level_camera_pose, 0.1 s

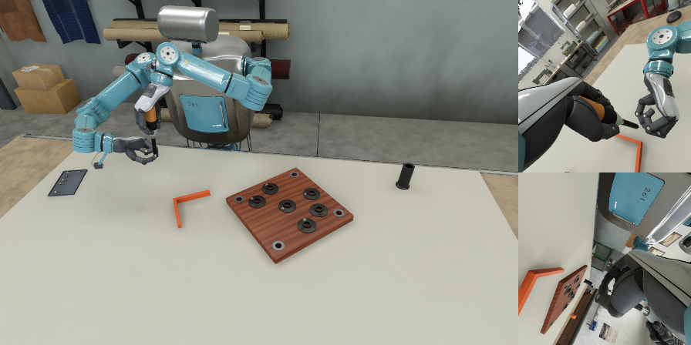R -369 626 852, 80 37 -47, 51 0 86, 0, tips 19 42 106, 19 53 107, 7 45 64. L -348 502 847, -6 100 -3, 46 5 89, 21, tips 16 -22 125, 25 -60 126, 6 -57 125. Base. Camera 1550, -2 63 78, 100 3 0
R408656463580537453551500586000t500500500i500500500m500500500 L413625462494600497546505589021t500500500i500500500m500500500 B500500500

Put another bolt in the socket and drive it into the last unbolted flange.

Rt499502499i500498499 L413625462494600497546505589006t501488498i499507498m500503499
